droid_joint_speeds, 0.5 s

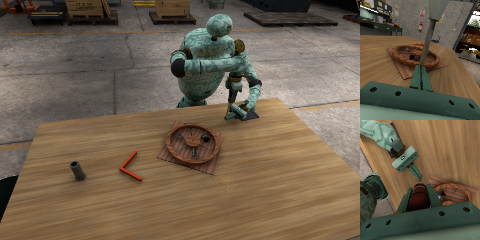R joints 124 35 -93 104 -106 106 -34, 503 -119 1000, 4 10 -99, 93 -36 0, 35. L joints 55 21 -64 90 -70 34 -83, 502 -111 843, 7 -99 -9, -100 -7 0, 2. Torso joints 210. Base. Camera 1128 -873 1631, -62 41 -66, 50 86 6

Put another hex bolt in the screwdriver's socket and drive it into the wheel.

[0.00, 0.00, 0.00, 0.00, 0.00, 0.00, 0.00, 0.78, 0.00, 0.00, 0.00, 0.00, 0.00, 0.00, 0.01, 0.85, 0.000, 0.000, 0.000, 0.000]
